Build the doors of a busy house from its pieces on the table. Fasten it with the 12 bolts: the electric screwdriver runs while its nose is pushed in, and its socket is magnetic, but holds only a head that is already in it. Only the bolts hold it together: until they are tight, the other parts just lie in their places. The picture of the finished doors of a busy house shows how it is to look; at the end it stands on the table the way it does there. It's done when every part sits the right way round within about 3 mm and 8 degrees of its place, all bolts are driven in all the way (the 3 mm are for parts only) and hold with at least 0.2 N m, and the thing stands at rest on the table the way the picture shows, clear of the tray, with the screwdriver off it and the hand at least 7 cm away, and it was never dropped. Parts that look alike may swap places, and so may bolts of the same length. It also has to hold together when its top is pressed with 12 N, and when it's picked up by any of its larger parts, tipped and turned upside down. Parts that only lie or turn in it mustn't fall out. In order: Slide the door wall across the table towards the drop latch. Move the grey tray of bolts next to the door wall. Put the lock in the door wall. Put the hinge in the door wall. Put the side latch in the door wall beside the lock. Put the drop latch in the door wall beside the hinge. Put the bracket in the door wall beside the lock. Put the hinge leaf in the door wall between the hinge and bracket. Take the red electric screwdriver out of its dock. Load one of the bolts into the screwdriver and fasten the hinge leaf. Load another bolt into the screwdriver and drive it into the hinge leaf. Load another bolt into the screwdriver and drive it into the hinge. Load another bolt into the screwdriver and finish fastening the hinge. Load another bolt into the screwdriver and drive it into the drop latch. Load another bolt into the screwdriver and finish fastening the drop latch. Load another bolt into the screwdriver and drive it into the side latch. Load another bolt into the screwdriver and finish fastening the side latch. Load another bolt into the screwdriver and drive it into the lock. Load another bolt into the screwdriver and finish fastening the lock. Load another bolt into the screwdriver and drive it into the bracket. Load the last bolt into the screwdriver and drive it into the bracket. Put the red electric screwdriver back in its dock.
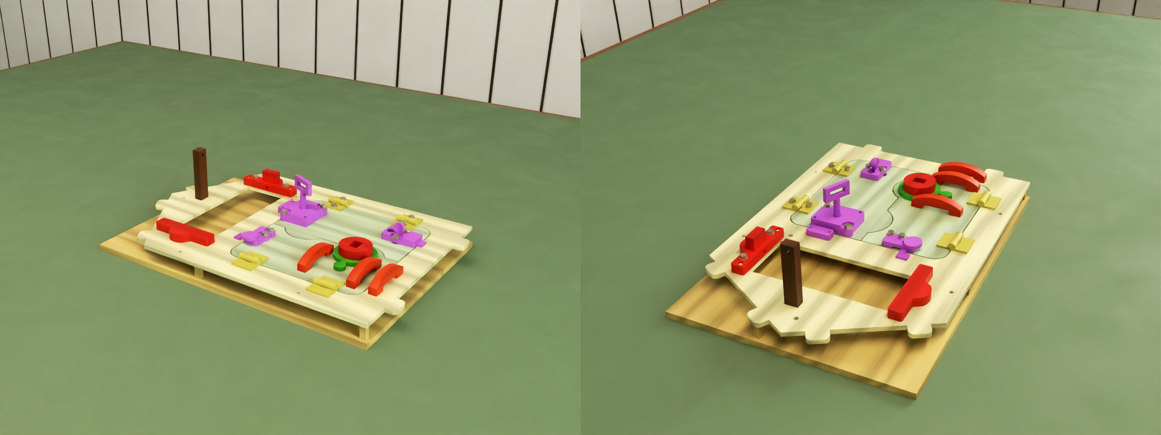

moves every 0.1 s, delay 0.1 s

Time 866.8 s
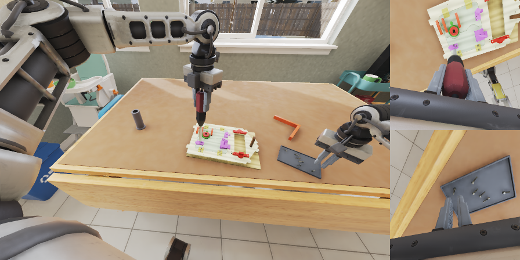C542 R615605317500600500431500572010e615555245 L505562345501600501571500430034e437508319 E520542

R500500500500501500500
R500501500500504500500 L500500500
R500503500500508500500 L500502500
R500506500500512500500 L499503499
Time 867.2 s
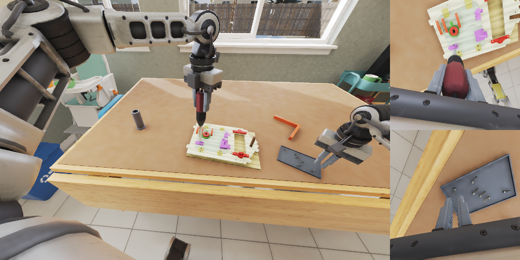C542 R615606317500600500434500575010e615555245 L505562346501600501571500430034e437508319 E520542

R499508500500515500500 L499503499
R500508500500516500500 L500503499
R501508500501516500500 L500502500
R501507500501515500500 L500501500
